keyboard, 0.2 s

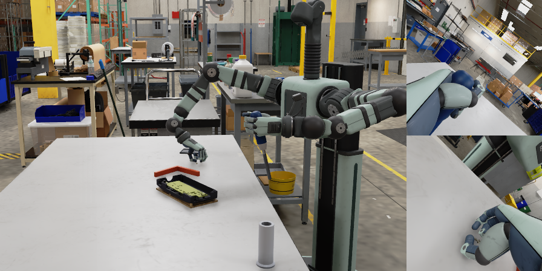R -26 589 2093, 8 100 -3, 93 -9 -35, 6, tips 15 26 90, 15 53 92, 6 36 62, -8 34 55. L 119 268 1424, -72 -1 69, 69 0 72, 0, tips 30 -54 86, 16 -29 65, 5 -27 63, -7 -23 59. Base. Camera 589, 0 22 98, 100 1 0

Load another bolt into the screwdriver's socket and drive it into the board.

R> a1 f4
